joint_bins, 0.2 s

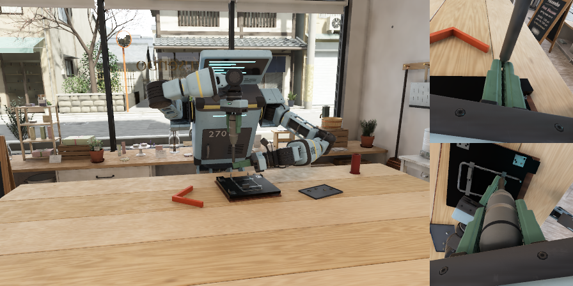R joints 140 19 -82 99 -71 100 -42, 451 -39 1012, 0 0 -100, -82 -58 0, 37. L joints 91 37 -76 102 138 -40 105, 453 -32 861, -18 -97 -18, -98 18 2, 3. Torso joints 320. Base. Camera 1572 -287 1201, -97 15 -21, 15 99 -1

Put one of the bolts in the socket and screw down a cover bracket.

127 128 128 129 127 127 128 62 126 128 130 127 130 127 126 1 128 128 128 128
